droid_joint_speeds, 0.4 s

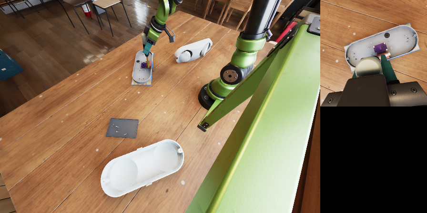R joints 9 11 13 116 11 34 -50, 437 69 158, 40 23 -88, 49 -87 0, 34. Camera 21 451 527, 30 -36 -88, -77 -64 0

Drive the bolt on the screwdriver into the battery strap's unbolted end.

[0.00, 0.03, 0.00, -0.02, 0.00, -0.01, 0.00, 1.00]
